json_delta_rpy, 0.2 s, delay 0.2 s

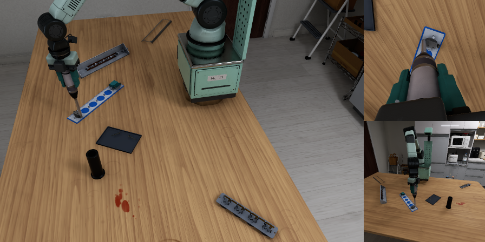R 545 63 181, -2 -1 -100, 97 -26 -2, 37. Camera 345 1025 859, -17 -70 -70, -98 22 2

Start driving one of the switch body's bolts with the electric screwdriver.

{"arm": {"position": {"x": 0.2, "y": 0.3, "z": -0.1}, "grip": 0.27}}
